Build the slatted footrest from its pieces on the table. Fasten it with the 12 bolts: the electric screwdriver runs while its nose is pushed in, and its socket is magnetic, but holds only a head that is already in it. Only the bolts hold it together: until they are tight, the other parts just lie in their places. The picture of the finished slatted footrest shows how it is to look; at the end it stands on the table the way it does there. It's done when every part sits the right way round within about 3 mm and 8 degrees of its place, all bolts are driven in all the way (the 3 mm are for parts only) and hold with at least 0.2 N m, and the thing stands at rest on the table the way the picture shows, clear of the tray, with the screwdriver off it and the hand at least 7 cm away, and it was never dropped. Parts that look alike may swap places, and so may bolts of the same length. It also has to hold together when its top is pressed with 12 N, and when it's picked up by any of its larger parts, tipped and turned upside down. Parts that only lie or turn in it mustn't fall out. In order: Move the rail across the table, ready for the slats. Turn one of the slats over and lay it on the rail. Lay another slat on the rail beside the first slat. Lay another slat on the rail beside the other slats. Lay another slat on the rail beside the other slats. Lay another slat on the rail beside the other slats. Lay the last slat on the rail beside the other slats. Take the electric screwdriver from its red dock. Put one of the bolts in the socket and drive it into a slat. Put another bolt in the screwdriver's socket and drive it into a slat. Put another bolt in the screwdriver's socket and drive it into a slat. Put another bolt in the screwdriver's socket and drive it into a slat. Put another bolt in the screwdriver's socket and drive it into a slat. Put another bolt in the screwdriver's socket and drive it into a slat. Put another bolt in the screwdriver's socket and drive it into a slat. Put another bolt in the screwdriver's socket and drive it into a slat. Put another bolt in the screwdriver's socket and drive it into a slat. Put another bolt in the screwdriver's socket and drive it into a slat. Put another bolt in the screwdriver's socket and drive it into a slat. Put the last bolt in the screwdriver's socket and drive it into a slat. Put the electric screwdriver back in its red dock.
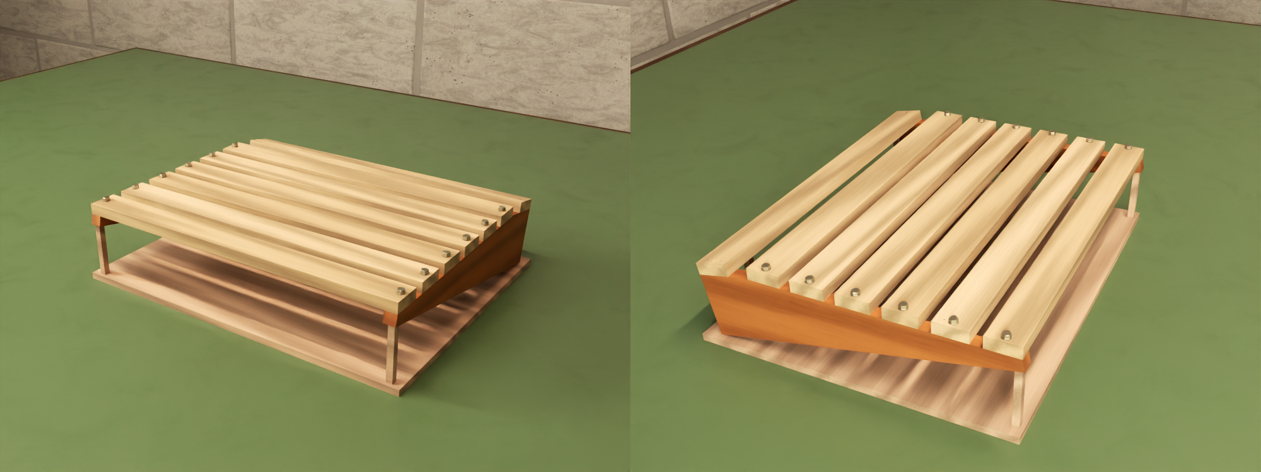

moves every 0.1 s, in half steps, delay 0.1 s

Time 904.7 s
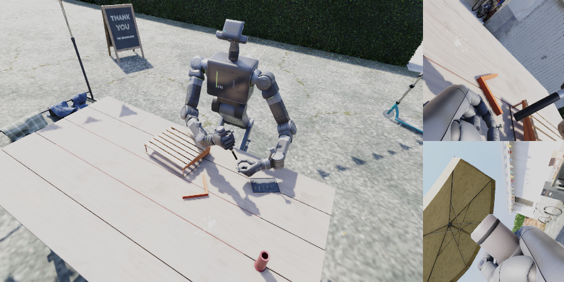C541 R537661453586449504497488401000t536562604i520535572m506535574r491529569l480528568e473700548 L542716454413514547544482588000t518459605i519446607m506455563r490457556l478458551e627705525

hold
Rt497511494r499514481
Rm500505477
Rl498511480
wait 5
Rr498513480
Rt498512493 L500492502
L500488502
Rt498512492 L500480500
L498478500
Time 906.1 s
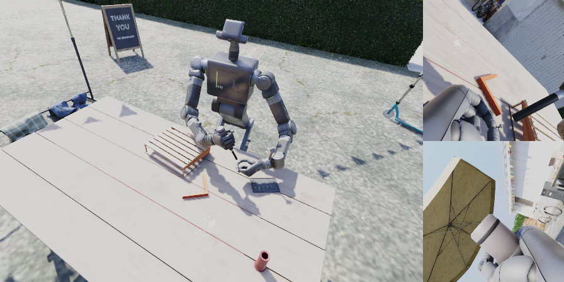C541 R537661453586449504497488401000t536562604i520535573m505535574r491529569l480528568e473700548 L542715454413514547544482588000t518459605i519446607m506455563r490457556l478458551e628704525

Rl499512479 L498478500
Rr499513480 L498484501t500496498
L499490504
hold
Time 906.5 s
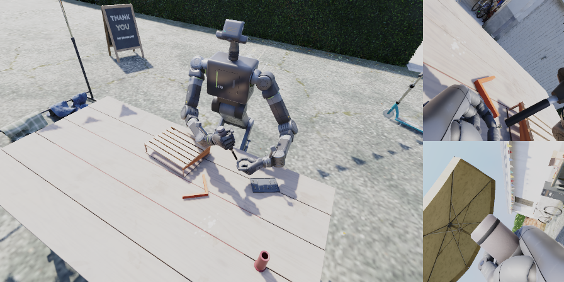C541 R537661453586449504497488401000t536562604i520535572m505535574r491529569l480528568e473700548 L541712453413514547544482588000t518459605i519446607m506455563r490457556l478458551e628703524

hold
L500496502
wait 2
L499496504
L497494503
Rl498511480 L497494503i501506496
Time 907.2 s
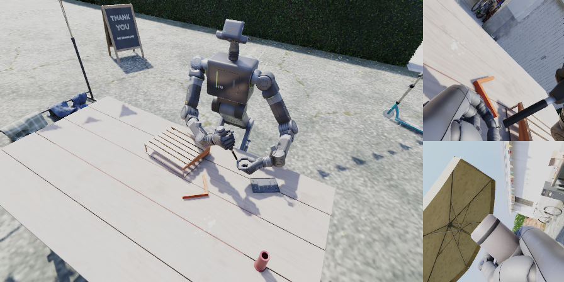C541 R537661453586449504497488401000t536562604i520535572m505535574r491529569l480528568e473700548 L541711453413514547544482588000t518459605i519446607m506455563r490457556l478458551e629703524

Rt499511493r498513479 L496492501
L496488501
L495486503
L495488503
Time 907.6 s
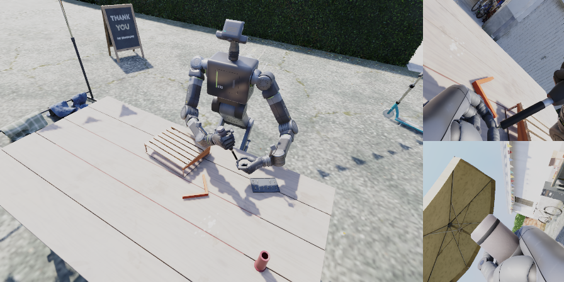C541 R537661453586449504497487401000t536562603i520535572m505535574r491529569l480528568e473700548 L541710453413514547544482588000t518459605i519446607m506455563r490457556l478458551e629703524

L495492503500500500500
Rt498511493
hold
hold
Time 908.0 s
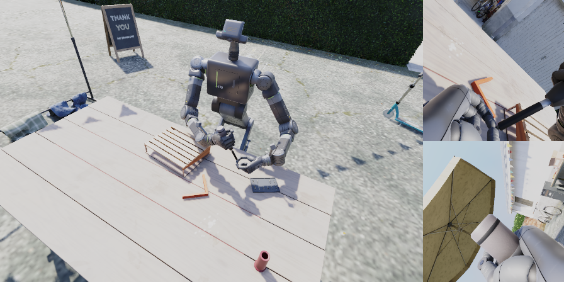C541 R537661453586449504497488401000t536562603i520535572m505535574r491529569l480528568e472700548 L540710453413513547544482588000t517459605i519446607m506455563r490457556l478458551e629703524

Rm500505477
hold
L497494503t501492496i502509494m500500501
L495490503t502487493i503513491
Rt497511494l499512479 L493488502t502487492i503513490
L493486502i503514490
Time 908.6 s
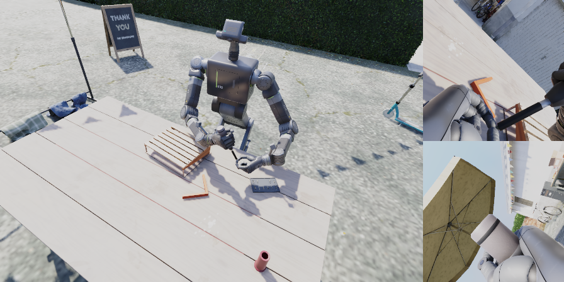C541 R537661453586449504497487401000t536562603i520535572m505535574r491529569l480528568e472700548 L540709453413513547544482588000t517459605i519446607m506455563r490457556l478458551e629703523

L493486502m500500499
Rr499513479 L493486502
hold
hold
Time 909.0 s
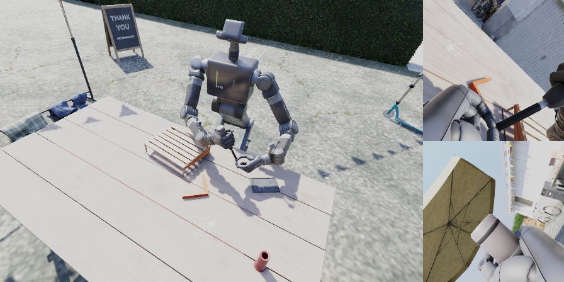C541 R537661454586450504497487401000t536562604i520535572m505535573r491529569l480528568e472700548 L539708453413513547544482588000t517459605i519446607m506455563r490457556l478458551e629702523

L496490501
hold
Rl498511480 Lt503487492
Rt498512492 L495490503
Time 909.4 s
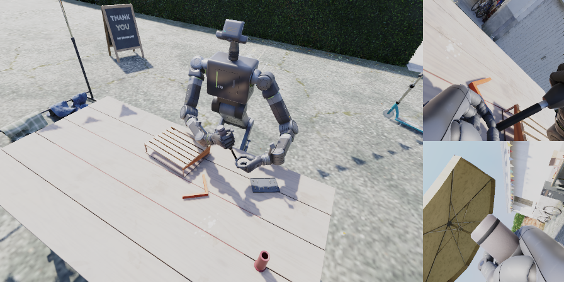C541 R537660454587450504497487401000t536562604i520535572m505535574r492529569l480528568e472699548 L539708453413513547544482588000t517459606i519447607m506455563r490457556l478458551e629702523

R501502502
hold
L495490503
Ri501511482
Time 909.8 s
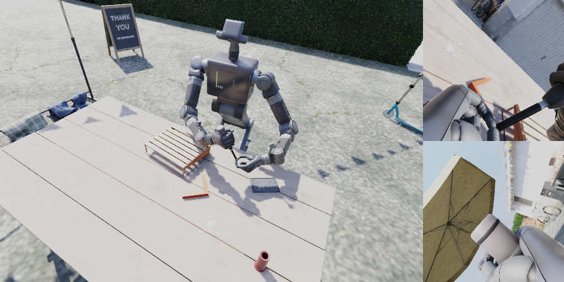C541 R537660453587450504498487401000t536563603i520535572m505535574r492529569l480528568e471699548 L539708453413513547544482588000t518459606i519447607m506455562r490457556l478458551e629702523

Rr498513479
Rt498511493
hold
Le478518505
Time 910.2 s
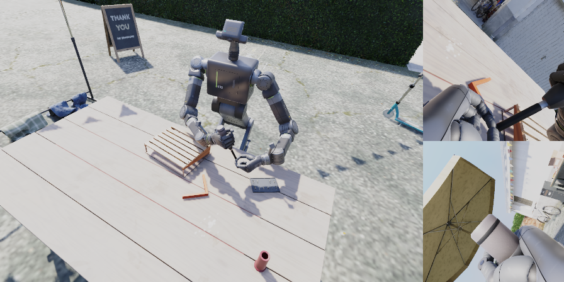C541 R537660453587450504498487401000t536563603i519535572m505535574r491529569l480528568e471699548 L539708453413513547544482588000t518459606i519447607m506455562r490457556l478458551e629702523

hold
L495490503500500500500
Rl499512480
hold
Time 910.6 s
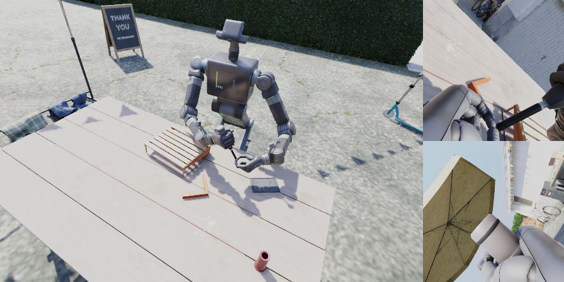C541 R537660453587450504498487401000t536563603i519535572m505535574r491529569l480528568e471699548 L539708453413514547544481588000t518459606i519447607m506455562r490457556l478458551e626705524

hold
L500492502
L500494502
L501498502
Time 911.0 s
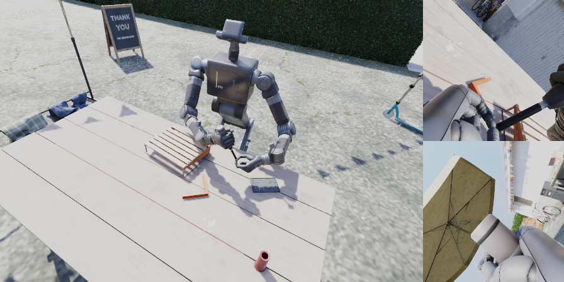C541 R537660454587450504498487401000t536563603i519535572m505535574r491529569l480528568e471699548 L539708453413514547544481588000t518459606i519447607m506455562r490457556l478458551e626705524

L503500503
L503500503
Rr498513480l498511480 L501500502t502490495i502510494
Ri502511483 L499500504t500497498i500503498
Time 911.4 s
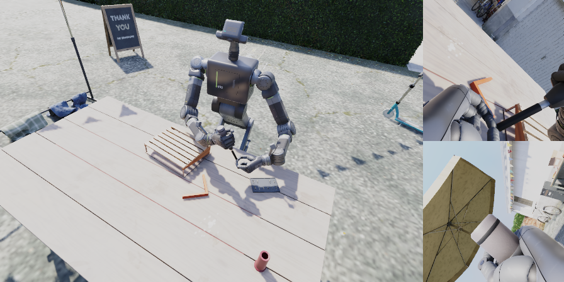C541 R537661453586450504497488401000t536563603i519535572m505535574r491529569l480528568e472700548 L540709453413513547544482588000t518459606i519447607m506455562r490457556l478458551e626705524

Lt500501500i500499500
Lt500502500i500498500
Lt500503500i500498500
Rr499513480 Lt500503500i500497500
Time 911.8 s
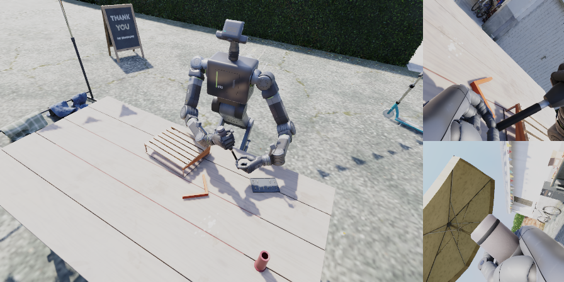C541 R537661453586449504497488401000t536563603i519535572m505535574r491529569l479528568e472700548 L540709453413513547544482588000t517461606i519445607m506455562r490457556l478458551e626705524

Lt500505500i499494500m500501502r500501502l500501501
Lt500505500i499493501m500501506r500503503l500501504
Lt500504501i499493502m500501509r500502506l500501503
L500498502i499498501m500500508r500500504l501501505
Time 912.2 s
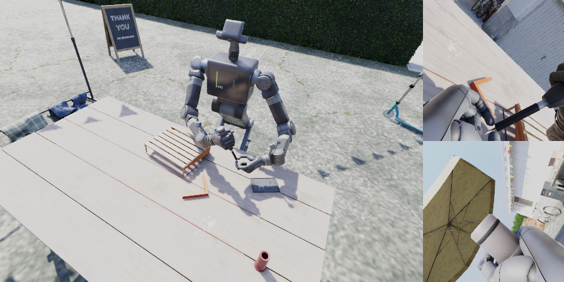C541 R537661453586449504497488401000t536563603i519535572m505535574r491529569l479528568e473700548 L540709453413513547544482588003t517466606i518438607m506457568r490459559l478459554e626705524

Lm500500506r500500503l500500503
L502498500t500501500i500502500m500500502r500500502l500500503
L507498498m500500502r500500502l500500502
Rl499512480 L516498494r500500502
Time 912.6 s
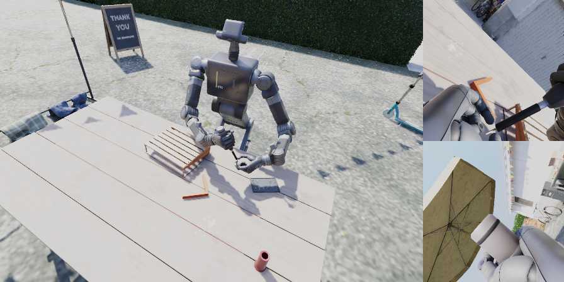C541 R537661453586449504497488401000t536563603i519535572m505535574r491529569l479528568e473700548 L540709453413514547544482588004t517467606i518438608m506457573r490459563l478460557e626705524

R497496503 L523498489r500500502
R491496504499500504500 L520498486499500496500r500500502l501500501
R480496505499500506500e471492499 L505498487498500491500
R459496508499502512500 L476496490498502485500r500501501l500501501
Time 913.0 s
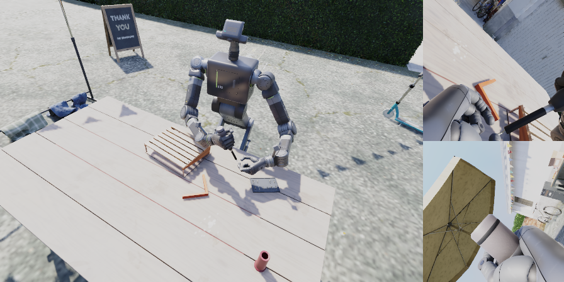C541 R536661454587450504497487401000t536563603i519535572m505535574r491529569l480528568e470700548 L544709450413516547544481588004t517467606i518439608m506457574r490459565l479460559e627703522

R437498511500504518500e441496514 L444496494497502479500l500501501
R412498513498506524500e432498524 L416492499497502472500
R400498514499508529500 L400490504496502468500
R391494514499508531500 L394490504494502466500
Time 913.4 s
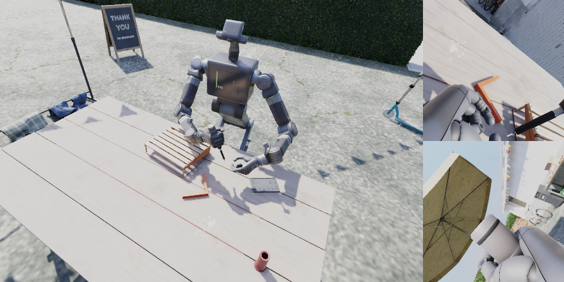C541 R523662455592461501496487401000t536563603i519535572m505535574r491529569l480528568e461700551 L532710449417529548542476587004t517467606i518439608m506457574r490460566l479461560e625701516

R391494516499508531500e411468527 L392490504494502467500
R397498517499506531500e433478529 L387492505496502468500
R407504516499506527500r498513480 L390492503496502468500
R425512512499506522500 L398492503495502470500
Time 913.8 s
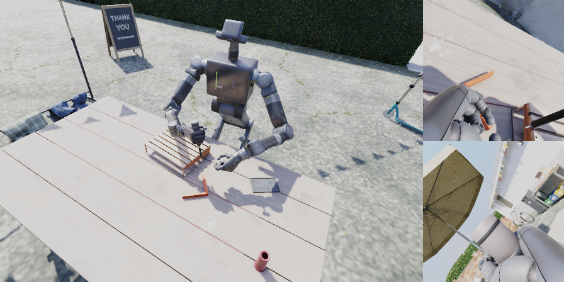C541 R500664458598482496493485401000t536563603i519535572m505535574r491529569l480528568e442694559 L508709449428550548537469587004t517467606i518439608m506457574r490460566l479461560e609696500

R446520511498504516500l498511480 L417492502496500474500
R469526507500502510500 L442494502497500481500
R486526505500500506500 L465496501497500489500
R499520504 L483496502
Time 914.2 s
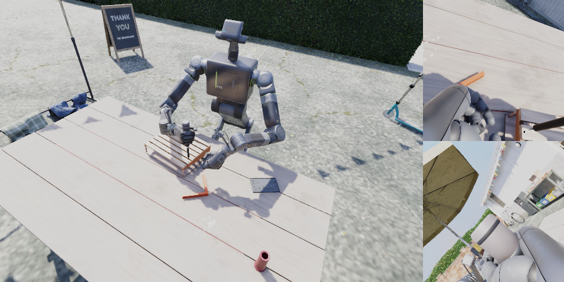C541 R492669459599489494492485402000t536563603i519535572m505535574r491529569l479528568e438694562 L496709449436561547533466588004t517467606i518439608m506457574r490460566l479461560e597692494

R503510503 L495498503500500498500
R501504502
L501498502500500500500
hold
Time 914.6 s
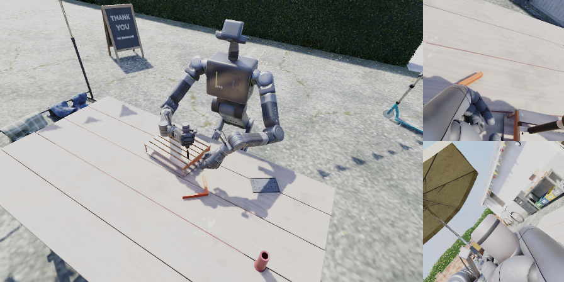C541 R492671459599489494492484402000t536563603i519535572m505535574r491529569l479528568e439695562 L495709449437561548533465588004t517467606i518439608m506457574r490460566l479461560e596692493

hold
R501496502
Rl499512480
Rr499513480
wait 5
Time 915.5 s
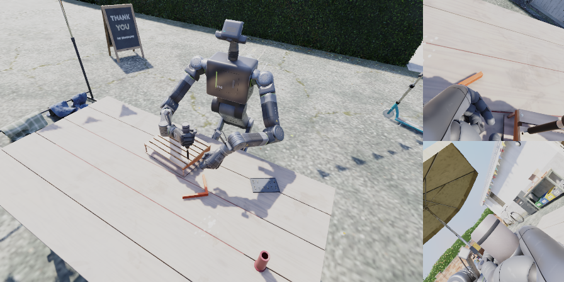C541 R492671459599489494492484402000t536563603i519535572m505535574r491529569l480528568e439695562 L495709449437561548533466588004t517467606i518439608m506457574r490460566l479461560e596692494

hold
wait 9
Rl498511480
hold
hold
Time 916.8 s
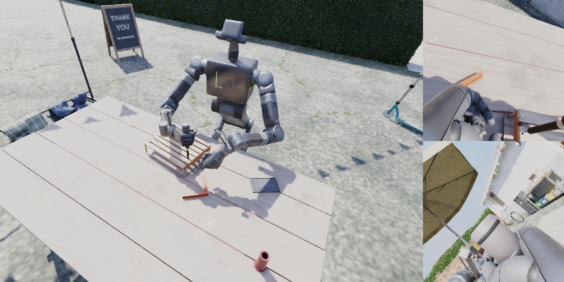C541 R492671459599489494492484402000t536563603i519535572m505535574r491529569l479528568e439695562 L495709449437561548533466588004t517467606i518439608m506457574r490460566l479461560e596692494

R503500503
R503502503
R503504503
R501502502i503510482
hold
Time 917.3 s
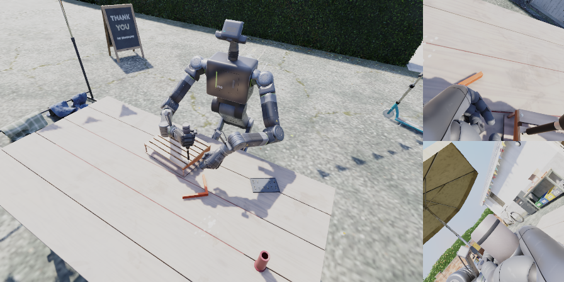C541 R492673459599489494492484402000t536563603i520535572m505535574r491529569l479528568e440695562 L495709449437561548533466588004t517467606i518439608m506457574r490460566l479461560e596692494

hold
Rt497511494l499512480
Rr498513480
Ri502510482
R499496504
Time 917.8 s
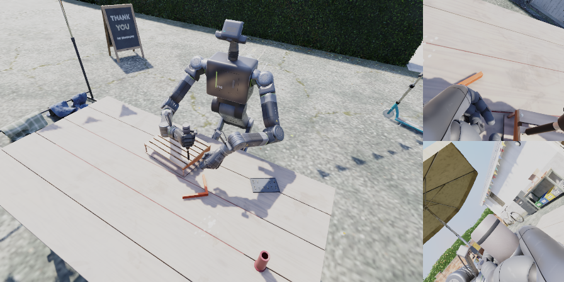C541 R492673459599489494492484402000t536562604i520535572m505535573r491529569l480528568e440695562 L495709449437561548533466588004t517467606i518439608m506457574r490460566l479461560e596692494

hold
hold
R499498504
Rt498512492
hold
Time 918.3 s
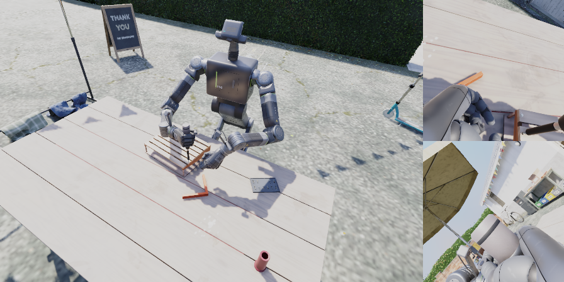C541 R492673459599489494492484402000t536562604i520535572m505535573r491529569l480528568e439696562 L495709449437561548533466588004t517467606i518439608m506457574r490460566l479461560e596692494

Ri501511483
Rl498511480
R501500502
R502504500
R500504500
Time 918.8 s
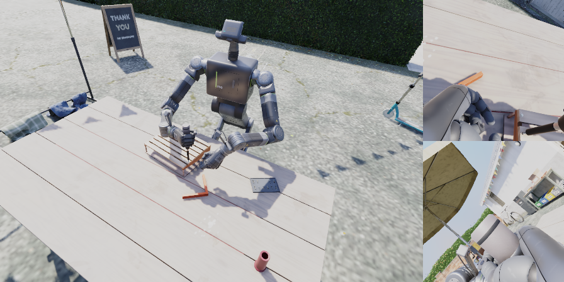C541 R492674459599489494492484402000t536563603i519535572m505535574r491529569l479528568e440696562 L495709449437561548533466588004t517467606i518439608m506457574r490460566l479461560e596692494

R500502502t498511493
hold
R501498504
hold
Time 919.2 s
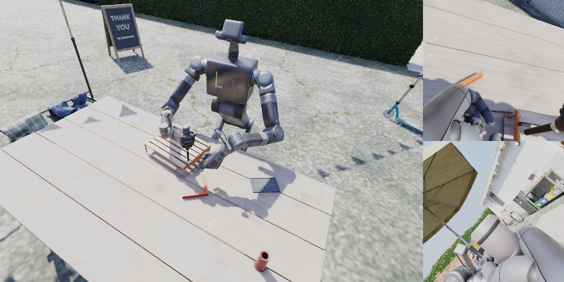C541 R492675459599489494492484402000t536563603i519535572m505535574r491529569l479528568e440696562 L495709449437561548533466588004t517467606i518439608m506457574r490460566l479461560e596692494

hold
Ri502510482
hold
R501500502
R501504502
R500506502
R500506502m501506477l499512480
R501506502
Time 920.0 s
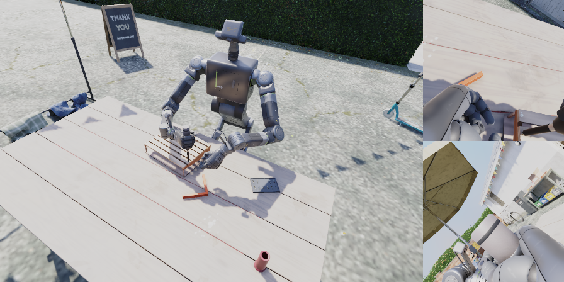C541 R492676459599489494492484402000t536563603i519535572m505535573r491529569l479528568e441697563 L495709449437561548533466588004t517467606i518439608m506457574r490460566l479461560e596692494

R503510503r499514481
hold
R502506500
R502504500
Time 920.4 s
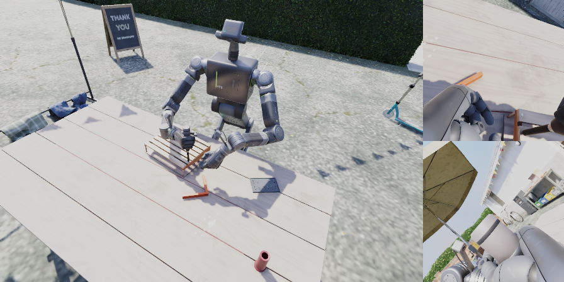C541 R493677459599490494492484402000t536563603i520535572m506535573r492529569l480528568e441697563 L495709449437561547533466588004t517467606i518439608m506457574r490460566l479461560e596692494

hold
hold
hold
Rm500505477
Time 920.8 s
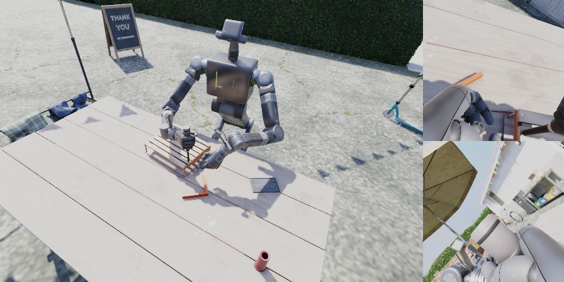C541 R493677459599491494493484402000t536563603i520535572m506535573r492529569l480528568e441697563 L495709449437561548533466588004t517467606i518439608m506457574r490460566l479461560e596692494

R500506502
hold
hold
hold
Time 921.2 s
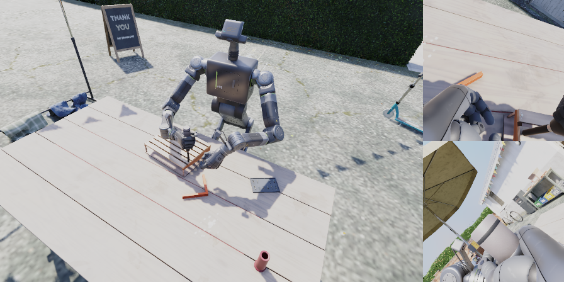C541 R493677459599491494493484402000t536563603i520535572m506535573r492529569l480528568e441697563 L495709449437561548533466588004t517467606i518439608m506457574r490460566l479461560e596692494

Ri502511483l498512481
Rr498513481
hold
hold
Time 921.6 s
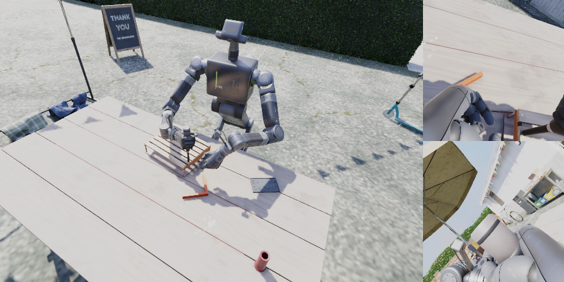C541 R493677459599491494493484402000t536563603i520535572m506535574r492529569l480528568e441697563 L495709449437561548533466588004t517467606i518439608m506457574r490460566l479461560e596692494

hold
hold
hold
hold
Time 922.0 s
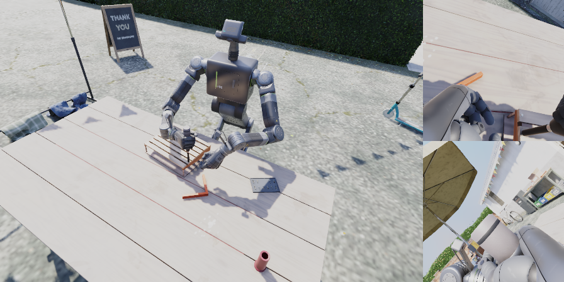C541 R493677459599491494493484402000t536563603i520535572m506535574r491529569l480528568e441697563 L495709449437561548533466588004t517467606i518439608m506457574r490460566l479461560e596692494

Rl498511480
R500506502m500505477
R501508502
hold
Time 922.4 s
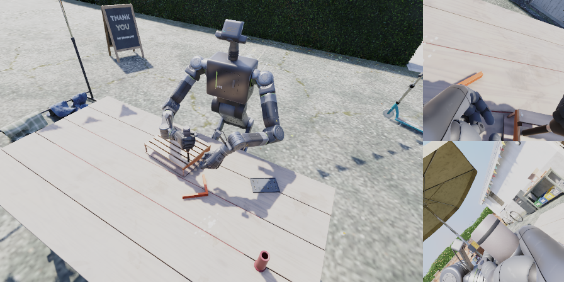C541 R493677459599491494492484402000t536563603i520535572m505535574r491529569l480528568e441697563 L495709449437561548533466588004t517467606i518439608m506457574r490460566l479461560e596692494

hold
R500508502
Rl499512480
hold
